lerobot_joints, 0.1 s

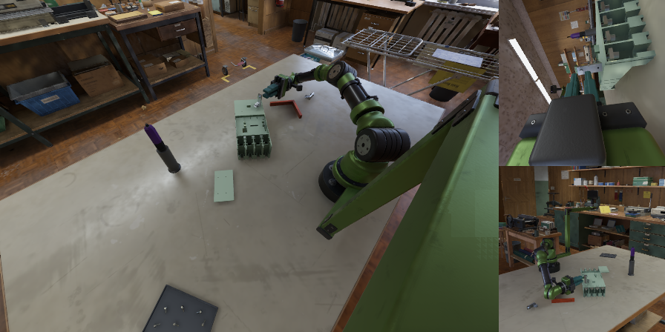R joints 45 81 27 47 -7 143 -89, 478 -110 111, 0 100 7, 0 7 -100, 13. Camera 31 449 536, 41 -41 -81, -71 -71 0
{"j1.pos": 45.1, "j2.pos": 81.0, "j3.pos": 27.2, "j4.pos": 46.6, "j5.pos": -7.1, "j6.pos": 143.4, "j7.pos": -89.1, "grip.pos": 14}

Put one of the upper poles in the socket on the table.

{"j1.pos": 45.1, "j2.pos": 80.8, "j3.pos": 27.1, "j4.pos": 47.0, "j5.pos": -6.8, "j6.pos": 143.1, "j7.pos": -89.1, "grip.pos": 14}
